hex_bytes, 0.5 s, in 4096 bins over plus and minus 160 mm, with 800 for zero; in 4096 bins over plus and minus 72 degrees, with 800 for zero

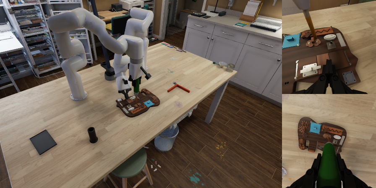R -15 599 857, 1 100 1, -65 1 -76, 37. L -90 780 931, 29 63 -72, -92 -1 -38, 0. Camera 826, 2 63 78, 100 -2 0

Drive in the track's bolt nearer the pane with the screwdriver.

8FC6F97A8800800800FEA89F7F879D7FC8007FED4D
